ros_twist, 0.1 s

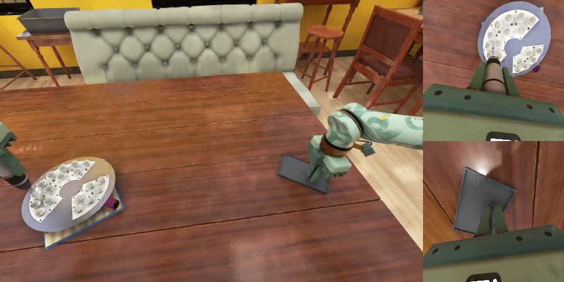R 487 -363 786, 0 5 -100, -100 -1 0, 8. L 510 399 927, 1 0 -100, 1 -100 0, 32. Base. Head -8 46. Camera 176 -12 1302, 69 -10 -71, -14 -99 0

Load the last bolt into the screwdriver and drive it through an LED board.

right_twist: {linear: {x: -0.002, y: 0.003, z: -0.014}, angular: {x: 0.00, y: 0.00, z: 0.14}}
right_gripper: {position: 0.009}
left_twist: {linear: {x: 0.000, y: 0.000, z: 0.000}, angular: {x: 0.00, y: 0.00, z: 0.00}}
left_gripper: {position: 0.022}
cmd_vel: {linear: {x: 0.000, y: 0.000}, angular: {z: 0.00}}
head: {pan: 0.00, tilt: 0.00}
